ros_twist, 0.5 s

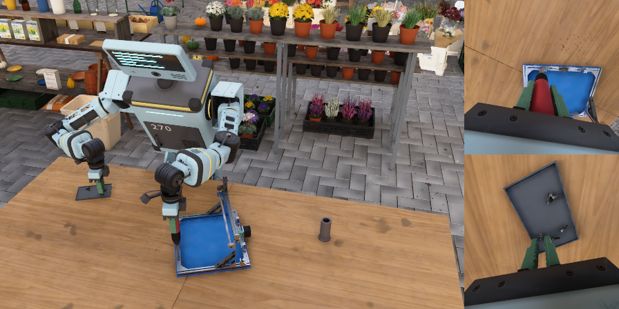R 384 -233 33, -1 -1 -100, -97 -25 1, 14. L 678 243 179, -4 -3 -100, -96 -26 4, 31. Base. Camera 1747 778 1190, -81 -25 -53, -28 96 -2

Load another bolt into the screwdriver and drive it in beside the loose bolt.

right_twist: {linear: {x: 0.000, y: 0.000, z: 0.000}, angular: {x: 0.00, y: 0.00, z: 0.00}}
right_gripper: {position: 0.014}
left_twist: {linear: {x: -0.001, y: -0.001, z: -0.012}, angular: {x: 0.00, y: 0.00, z: 0.00}}
left_gripper: {position: 0.000}
cmd_vel: {linear: {x: 0.000, y: 0.000}, angular: {z: 0.000}}
